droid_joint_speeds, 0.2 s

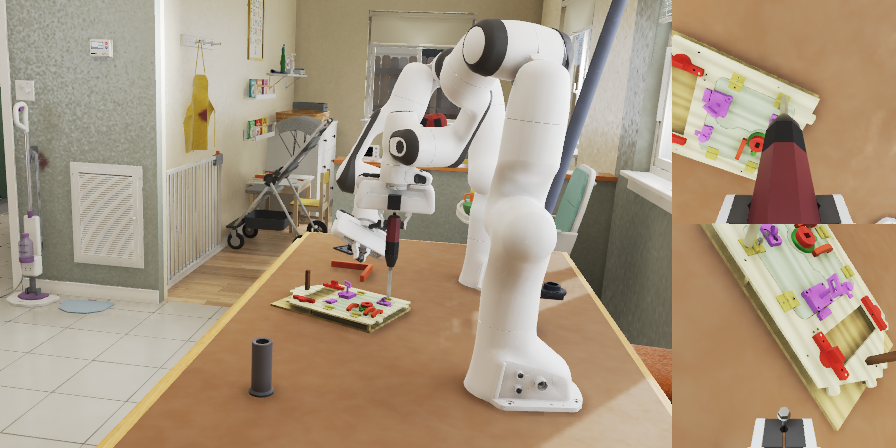R joints -16 12 22 152 80 46 -16, 421 -218 88, 0 76 -65, 78 41 48, 2. L joints -5 -4 64 137 4 44 -35, 319 -56 229, 1 0 -100, -100 0 -1, 34. Camera 208 1623 590, 15 -96 -22, -99 -16 4

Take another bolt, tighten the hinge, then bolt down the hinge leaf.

[0.12, 0.24, 0.13, -0.11, 0.44, 0.09, 0.92, 0.99, -0.01, 0.01, 0.00, 0.00, -0.02, -0.01, 0.00, 1.00]
